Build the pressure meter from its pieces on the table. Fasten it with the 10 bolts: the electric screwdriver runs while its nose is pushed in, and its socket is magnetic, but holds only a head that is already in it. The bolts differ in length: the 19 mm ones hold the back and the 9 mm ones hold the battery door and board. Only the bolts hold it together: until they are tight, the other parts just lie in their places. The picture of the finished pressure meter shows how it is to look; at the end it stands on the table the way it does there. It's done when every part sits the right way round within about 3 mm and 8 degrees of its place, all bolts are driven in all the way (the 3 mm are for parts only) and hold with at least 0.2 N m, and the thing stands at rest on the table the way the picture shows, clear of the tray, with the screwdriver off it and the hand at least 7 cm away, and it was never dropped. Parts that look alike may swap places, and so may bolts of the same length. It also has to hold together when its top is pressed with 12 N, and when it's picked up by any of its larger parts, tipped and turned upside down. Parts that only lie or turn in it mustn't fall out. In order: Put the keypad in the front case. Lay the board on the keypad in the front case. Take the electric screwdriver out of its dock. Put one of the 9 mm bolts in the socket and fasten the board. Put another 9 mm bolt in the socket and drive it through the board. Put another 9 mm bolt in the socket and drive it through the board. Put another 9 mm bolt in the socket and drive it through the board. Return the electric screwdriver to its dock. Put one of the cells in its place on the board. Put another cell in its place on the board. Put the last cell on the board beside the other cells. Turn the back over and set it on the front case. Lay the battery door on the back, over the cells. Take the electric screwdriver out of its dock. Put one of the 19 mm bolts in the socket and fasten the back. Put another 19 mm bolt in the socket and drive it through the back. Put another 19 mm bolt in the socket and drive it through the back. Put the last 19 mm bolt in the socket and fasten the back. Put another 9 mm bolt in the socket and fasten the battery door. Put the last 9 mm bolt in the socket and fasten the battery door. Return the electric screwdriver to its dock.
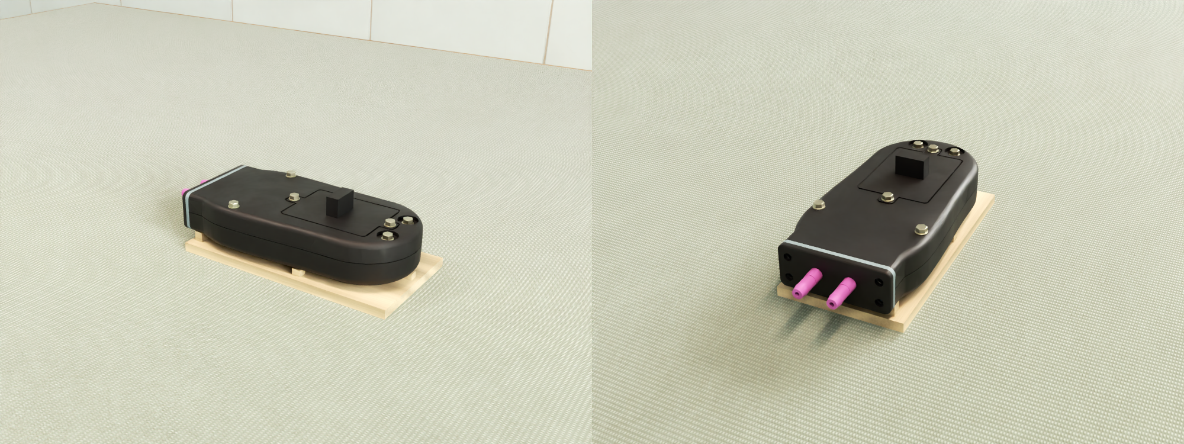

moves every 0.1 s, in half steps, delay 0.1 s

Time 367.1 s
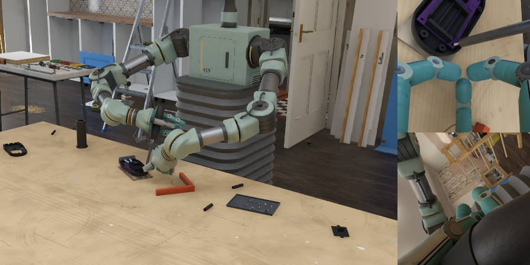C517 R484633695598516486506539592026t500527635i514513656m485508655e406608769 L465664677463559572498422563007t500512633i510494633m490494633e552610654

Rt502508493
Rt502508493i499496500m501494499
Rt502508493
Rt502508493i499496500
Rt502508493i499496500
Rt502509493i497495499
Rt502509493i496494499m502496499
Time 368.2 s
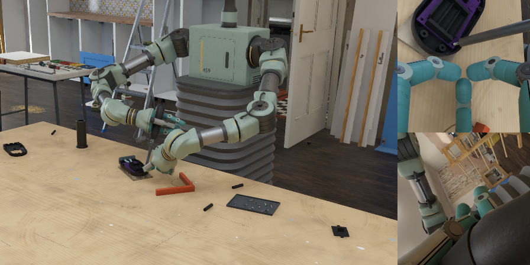C517 R484633695598516486506539592025t500526636i513513656m485507655e406608769 L465664677463559572498422563007t500512633i510494633m490494633e552610654

Rt502510492i497494498
Rt502510491i499495499m501496500
Rt502510491
Rt502510491i500496498
Rt502510491m504494498
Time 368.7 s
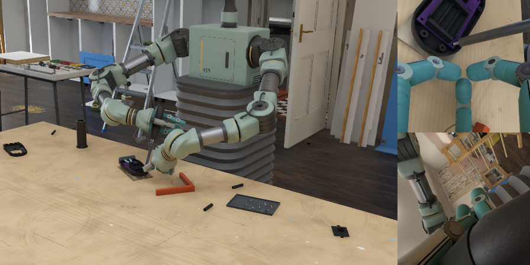C517 R484633695598516486506539592026t500526635i511512656m482510656e406608769 L465664677463559572498422563007t500512633i510494633m490494633e552610654

Rt502509492i501496498m506493498
Rt502509492i502496498
Rt502509493i503497500m500496499
Rt502508493i505499501
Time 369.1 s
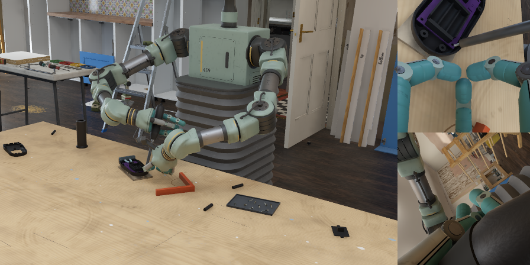C517 R484633695598516486506539592023t500527634i510510653m485508656e406608769 L465664677463559572498422563007t500512633i510494633m490494633e552610654

Rt502509492i506501502
Rt502509492m501495499
Rt502509492i505500501
Rt502508493
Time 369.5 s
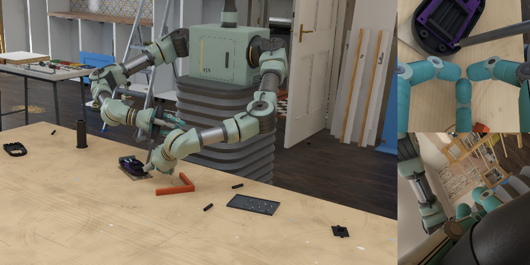C517 R484633695598516486506539592026t500527635i515513655m486508655e406608769 L465664677463559572498422563007t500512633i510494633m490494633e552610654

Rt502508493i503499501m500496500
Rt502508493i497495500
Rt502508493i496495499
Rt502508493i495495499m500495499
Rt502508493i498496500m499496499
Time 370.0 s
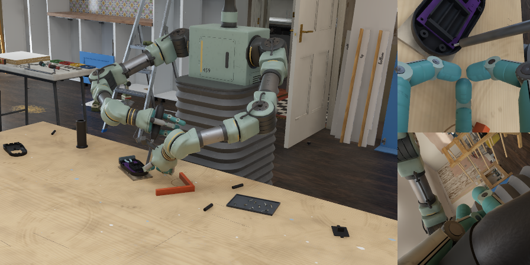C517 R484633695598516486506539592025t500527635i512512655m485508656e406608769 L465664677463559572498422563007t500512633i510494633m490494633e552610654

Rt502508493i499497500m500495499
Rt502508493i498496499
Rt502508493i498496499m501495499
Rt502508493
Rt502508493
Rt502508493
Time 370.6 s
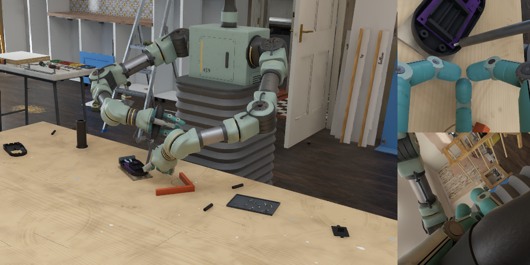C517 R484633695598516486506539592024t500527635i511512655m486507655e406608769 L465664677463559572498422563007t500512633i510494633m490494633e552610654

Rt502508493m501496500
Rt502508493i500497500
Rt502508493m500496500
Rt502508493i500497500m500496500
